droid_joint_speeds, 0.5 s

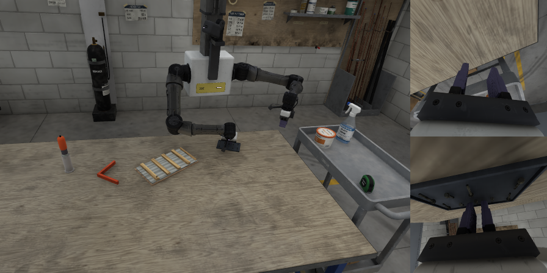R joints 57 15 -77 92 93 -87 -80, 388 51 28, -51 28 -81, -47 -88 0, 14. L joints 75 68 -75 112 85 -93 90, 465 371 169, 0 0 -100, -73 68 0, 39. Torso joints 265. Base. Camera 1700 -562 969, -80 27 -54, 28 96 6

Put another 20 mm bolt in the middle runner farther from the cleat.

[-0.01, -0.01, 0.00, -0.02, -0.01, 0.00, -0.02, 0.91, 0.00, 0.00, 0.00, 0.00, 0.00, 0.00, 0.00, 0.58, 0.000, 0.000, 0.000, 0.000]
